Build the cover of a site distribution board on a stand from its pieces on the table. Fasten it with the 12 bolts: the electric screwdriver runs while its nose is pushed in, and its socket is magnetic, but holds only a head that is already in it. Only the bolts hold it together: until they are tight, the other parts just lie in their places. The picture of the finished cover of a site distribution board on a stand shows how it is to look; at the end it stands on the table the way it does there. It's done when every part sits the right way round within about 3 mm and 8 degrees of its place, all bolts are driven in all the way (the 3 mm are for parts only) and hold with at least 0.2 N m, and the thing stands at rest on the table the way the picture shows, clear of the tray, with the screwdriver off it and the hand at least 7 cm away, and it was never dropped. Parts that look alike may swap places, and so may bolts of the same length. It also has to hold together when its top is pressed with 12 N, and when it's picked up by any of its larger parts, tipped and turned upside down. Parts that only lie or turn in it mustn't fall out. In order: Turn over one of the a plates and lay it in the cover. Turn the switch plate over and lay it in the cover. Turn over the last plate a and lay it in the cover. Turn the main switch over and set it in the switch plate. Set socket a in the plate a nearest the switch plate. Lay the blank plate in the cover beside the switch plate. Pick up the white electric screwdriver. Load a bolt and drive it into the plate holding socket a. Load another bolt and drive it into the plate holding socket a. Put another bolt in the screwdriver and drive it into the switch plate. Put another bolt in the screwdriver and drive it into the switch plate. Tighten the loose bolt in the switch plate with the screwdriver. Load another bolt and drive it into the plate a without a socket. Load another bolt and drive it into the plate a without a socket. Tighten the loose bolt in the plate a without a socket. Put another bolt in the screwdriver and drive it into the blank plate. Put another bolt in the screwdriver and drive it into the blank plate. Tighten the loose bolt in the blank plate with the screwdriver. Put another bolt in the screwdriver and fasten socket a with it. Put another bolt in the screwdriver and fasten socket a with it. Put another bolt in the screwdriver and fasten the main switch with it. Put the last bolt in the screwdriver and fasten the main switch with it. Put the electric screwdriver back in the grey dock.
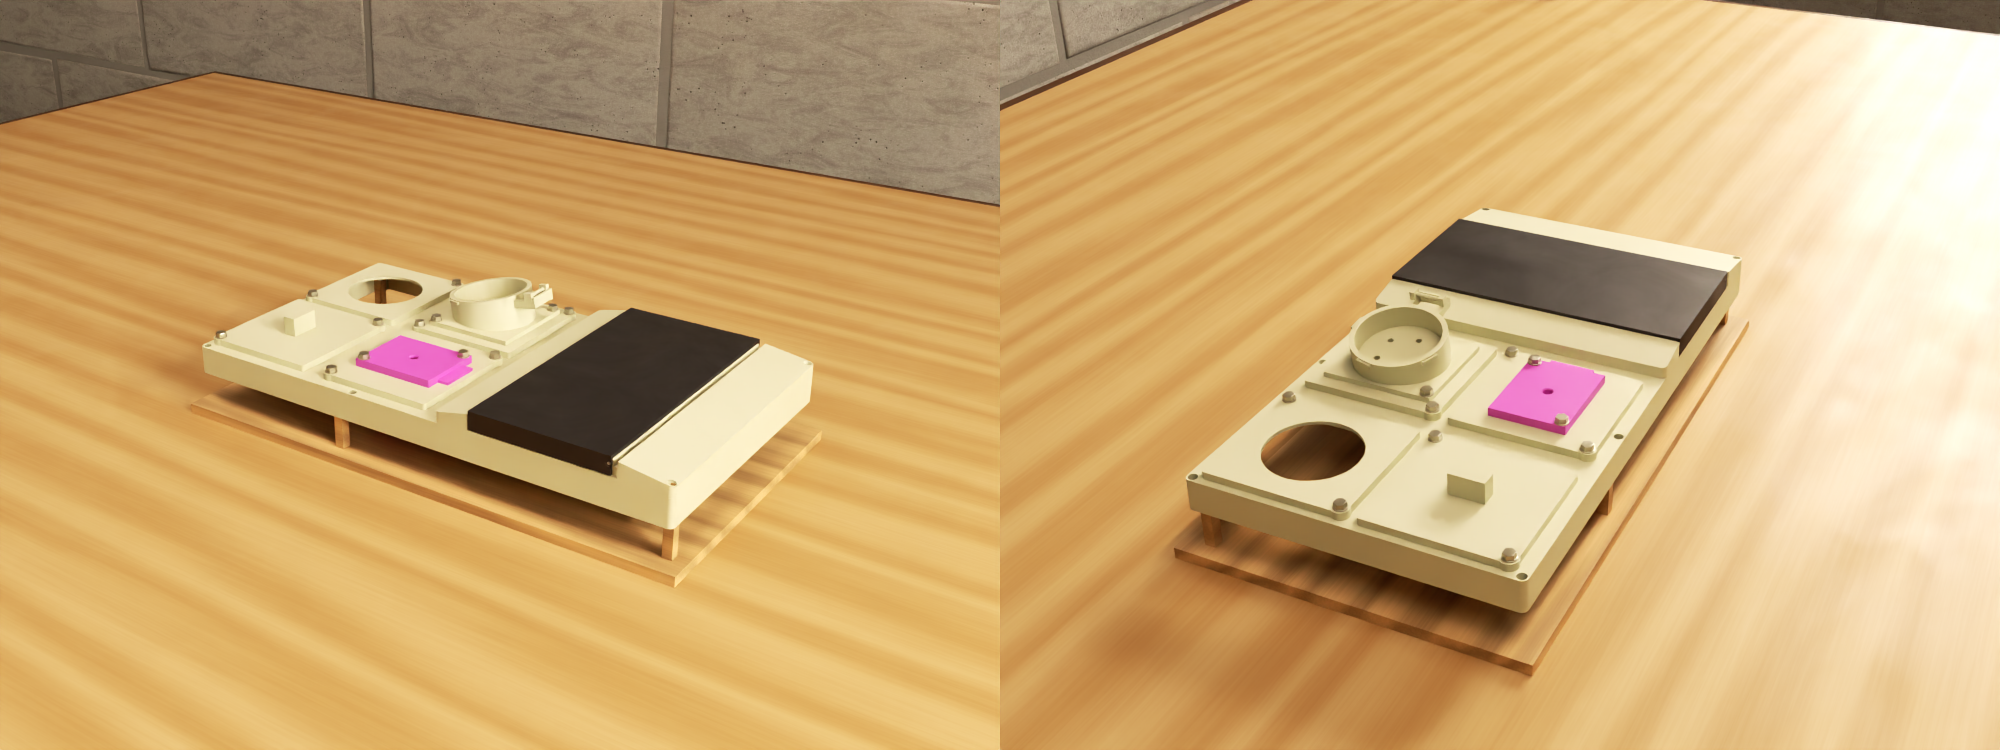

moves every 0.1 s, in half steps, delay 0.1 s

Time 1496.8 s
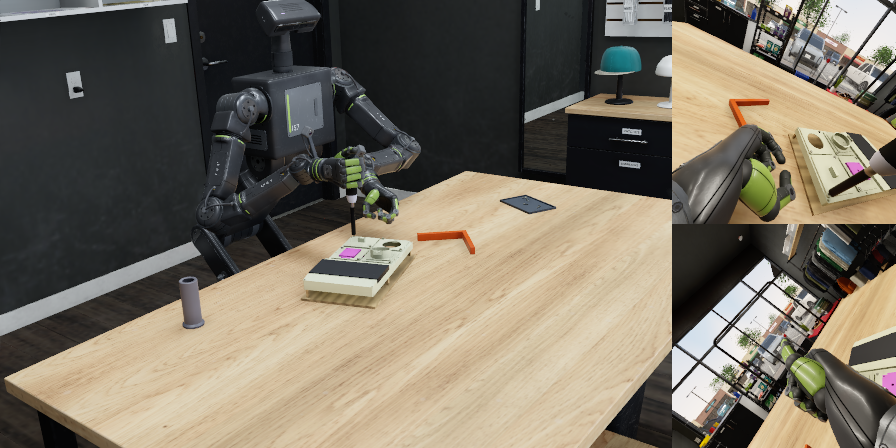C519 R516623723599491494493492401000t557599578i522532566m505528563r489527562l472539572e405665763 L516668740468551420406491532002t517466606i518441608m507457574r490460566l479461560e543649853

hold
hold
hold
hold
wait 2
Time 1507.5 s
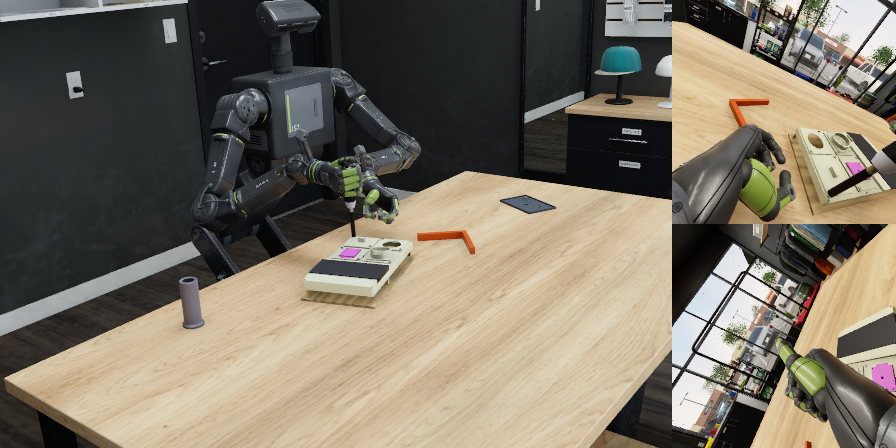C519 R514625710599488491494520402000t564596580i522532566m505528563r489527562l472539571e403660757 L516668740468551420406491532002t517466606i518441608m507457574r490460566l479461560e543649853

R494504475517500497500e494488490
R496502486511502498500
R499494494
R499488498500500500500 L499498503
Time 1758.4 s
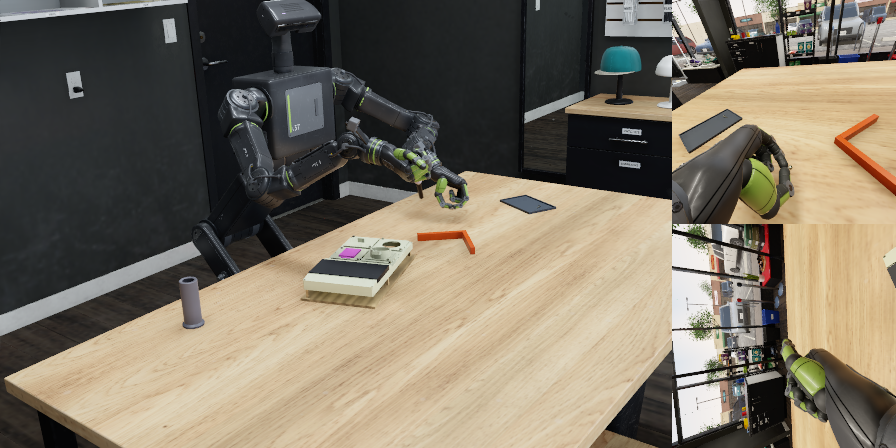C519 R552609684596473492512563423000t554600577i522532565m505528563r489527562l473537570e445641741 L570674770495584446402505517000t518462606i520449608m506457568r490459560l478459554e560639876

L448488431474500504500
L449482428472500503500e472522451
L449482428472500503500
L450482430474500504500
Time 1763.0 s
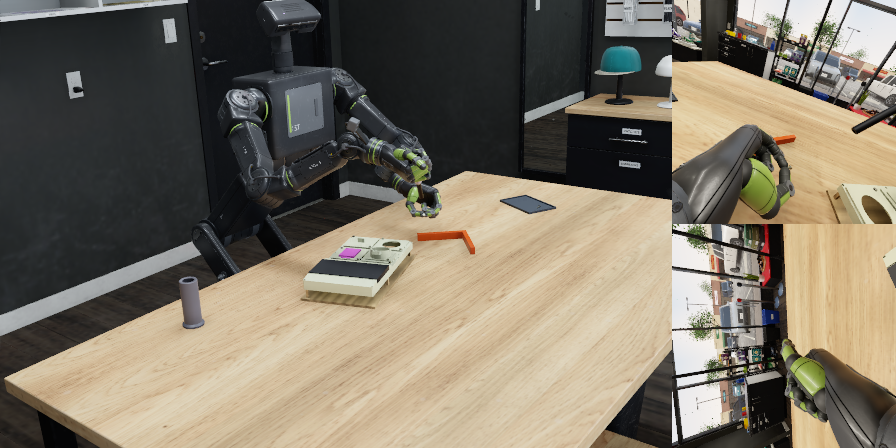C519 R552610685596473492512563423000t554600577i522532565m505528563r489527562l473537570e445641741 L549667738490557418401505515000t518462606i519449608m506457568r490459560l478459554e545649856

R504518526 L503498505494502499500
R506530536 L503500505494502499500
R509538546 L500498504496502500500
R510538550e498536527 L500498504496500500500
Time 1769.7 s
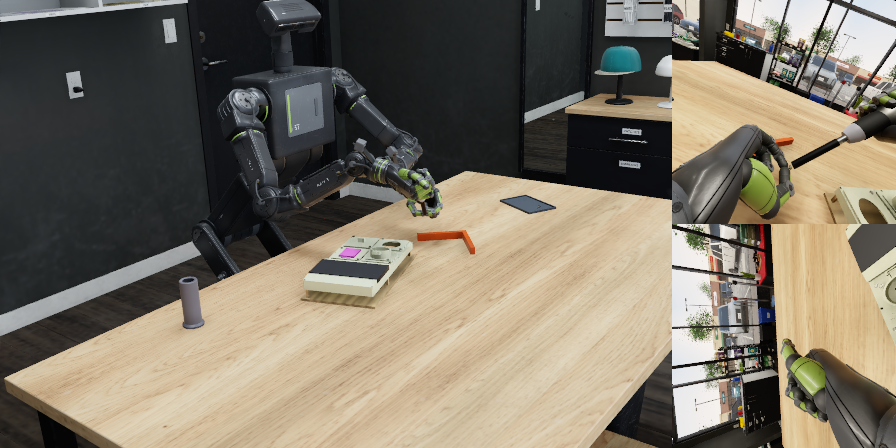C519 R556627702596473492511563423000t554600577i522532565m505528563r489527562l473537570e447657756 L549666738490553416401506516000t518462606i519449608m506457568r490459560l478459554e545650857

L500494500
L501496502
hold
hold
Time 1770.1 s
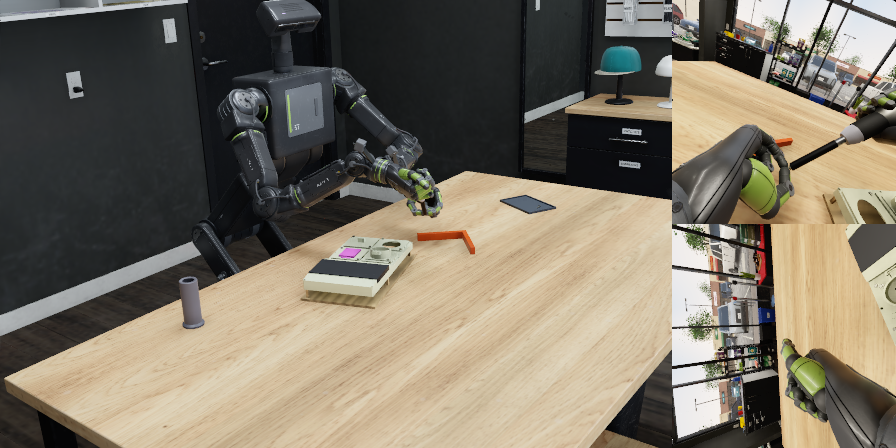C519 R556627702596473492511563423000t554600577i522532565m505528563r489527562l473537570e447657756 L549666737490553416401506516000t518462606i519449608m506457568r490459560l478459554e545649856

L499496503
hold
hold
hold
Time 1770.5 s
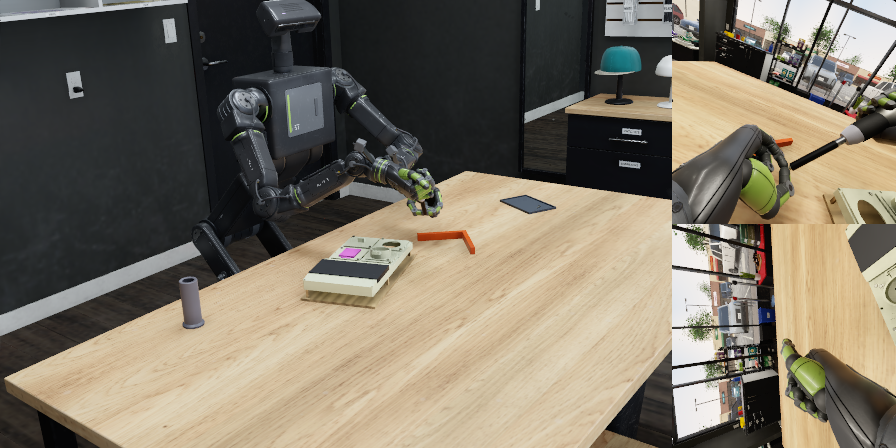C519 R556627702596473491511563423000t554600577i522532565m505528563r489527562l473537570e447657756 L549666737490553416401506516000t518462606i519449608m506457568r490459560l478459554e545649856

L498496501
hold
hold
L499498506
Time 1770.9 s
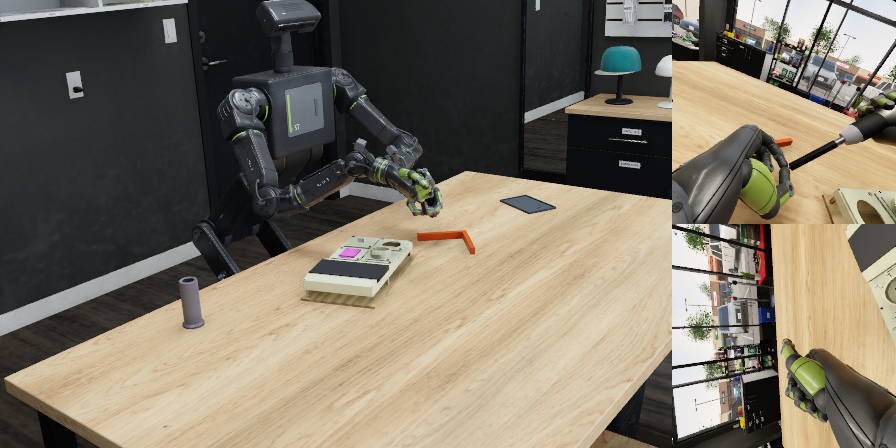C519 R556627702596473491511563423000t554600577i522532565m505528563r489527562l473537570e447657756 L549666737490553416401506516000t518462606i519449608m506457568r490459560l478459554e545649856

L500500507
L501504509
L501504509
hold
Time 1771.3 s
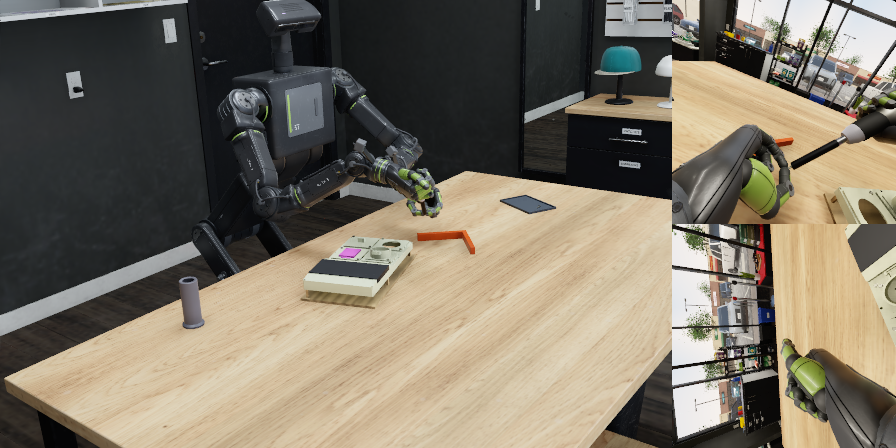C519 R556627702596473491511563423000t554600577i522532565m505528563r489527562l473537570e447657756 L549666738490553416401506516000t518461606i519449608m506457568r490459560l478459554e545650857

hold
Lt500499500i501503498
hold
hold
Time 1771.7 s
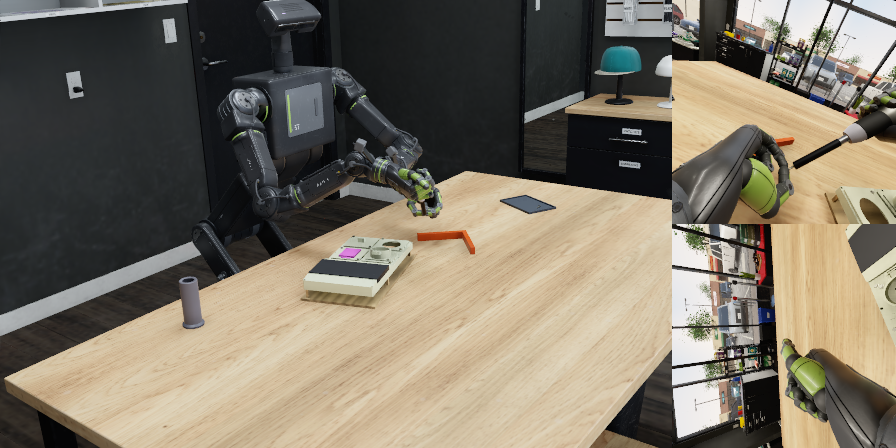C519 R556627702596474492511563423000t554600577i522532565m505528563r489527562l473537570e446657756 L549667738490553416401506516000t518460605i520450608m506457567r490459560l478459554e545650857

Lt500498500
hold
hold
hold
Li500502498
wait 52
Lt500501500i500499499m500500502r500500501l500501501
Lt500504501i499494500m500500505r500499503l501502503
Lt500505501i499492500m500500505r500500504l500501504
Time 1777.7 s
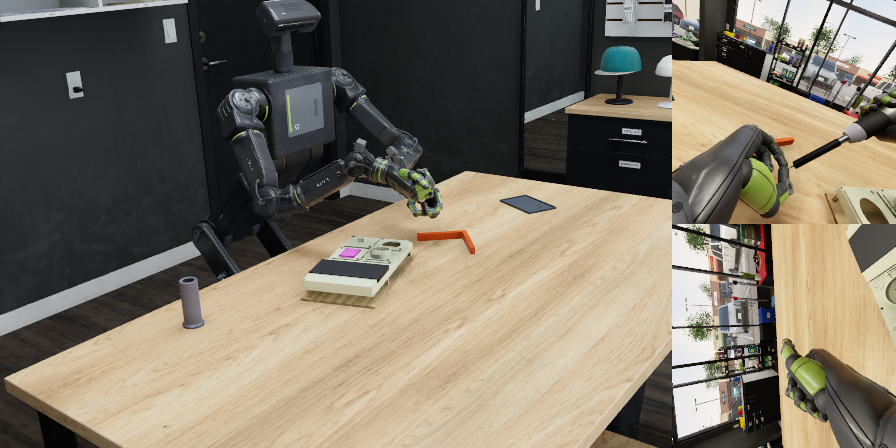C519 R556627702596473492511563423000t554600577i522532565m505528563r489527562l473537570e446657756 L549667738490553416401506516000t518460605i519448608m506457569r490459561l478460555e545650857

L499498503m500500505r500499503l500501504
Lm500500502r500500502l500500502
Lt500501500m500500501r500500502
Lt500501500
R498496501 Lr500501501
R497492499 L501498506
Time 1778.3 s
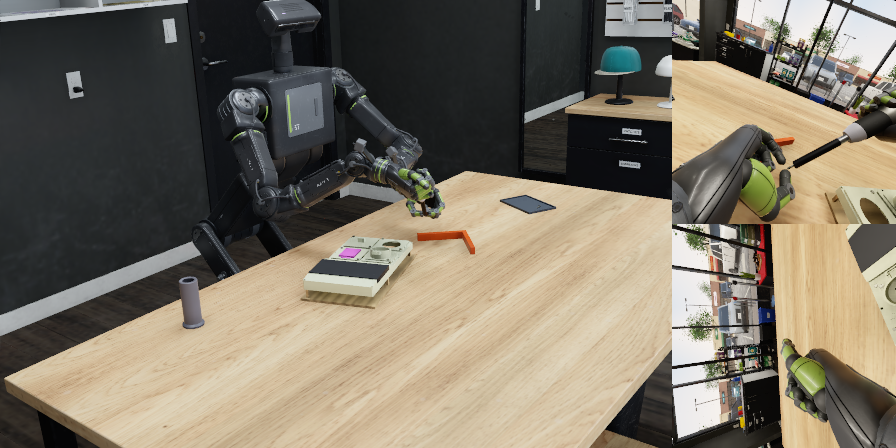C519 R556627702596473492511563423000t554600577i522532565m505528563r489527562l473537570e447657756 L549667738490553416401506516001t518465606i518441608m506457574r490459566l478461559e545650857

R493486493 L500498512
R485478483495502503500 L494496513501502502500
R473472479487504506500 L484496508504504502500e510492501
R458470477480508510500 L466492495508506505500
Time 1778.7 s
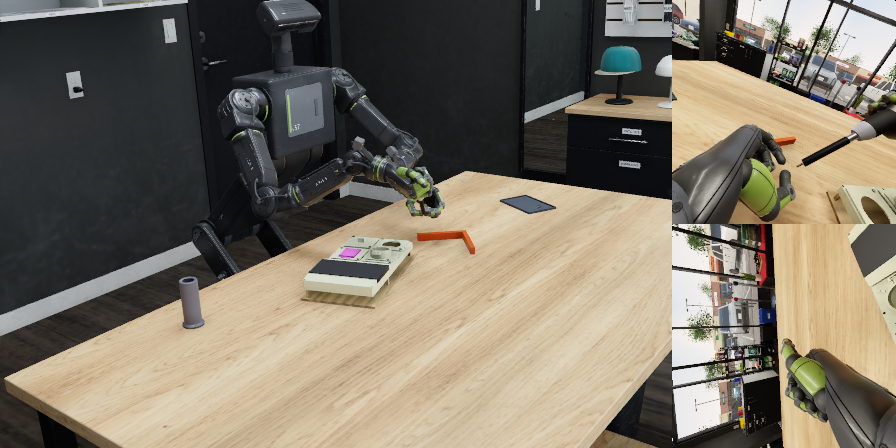C519 R554624699596474491509561421000t554600577i522532565m505528563r489527562l473537570e444656753 L548667740488554417402505517001t518465606i518441608m506457574r490460566l478461559e546650859

R442468475472514512500e460496480 L451490481511510507500
R429468473463516516500 L436486464515514509500
R424472472459518518500 L430488454516514511500
R423472474459518518500 L421488452516514511500e471470433
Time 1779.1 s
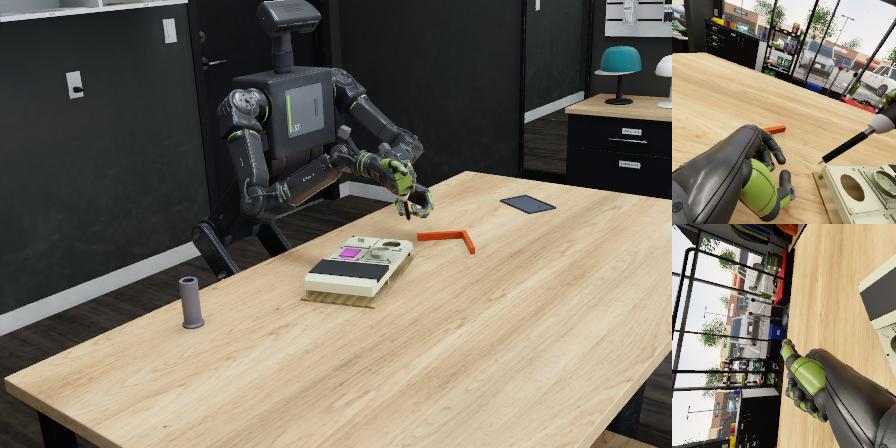C519 R540618693597481487495541409000t554600577i522532565m505528563r489527562l473537570e434655749 L536665734478560423403497525001t518465606i518441608m506457574r490460566l478461559e543646849

R424472476459518518500 L421490455516514511500e477454432
R422474475460518515500 L430490459515512509500e485440437
R424478476462516514500 L444492466513510506500e487442445
R436484480466514514500 L462492476509508504500e490456461
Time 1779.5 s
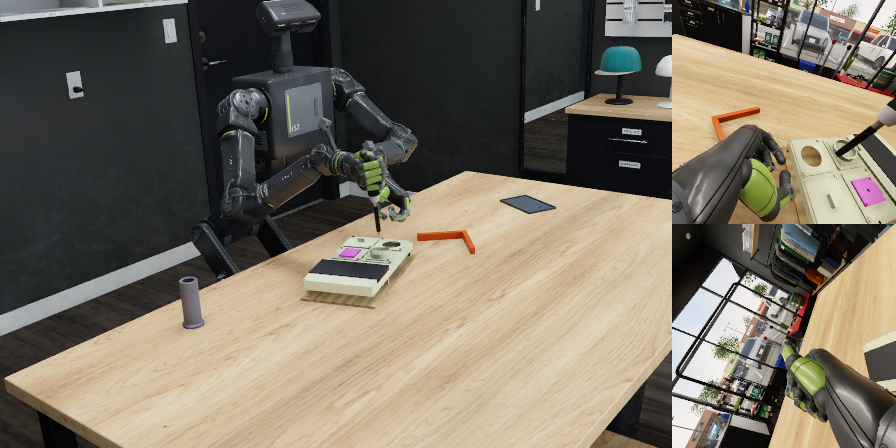C519 R523614686597488478479510403000t554600577i522532565m505528563r489527562l473537570e421655748 L520664724467567433407487533001t518465606i518441608m506457574r490460566l478461559e539635835

R452494487474510511500 L478492488505506504500
R471508494484508508500 L491492496
R486518499490504504500
R497524502
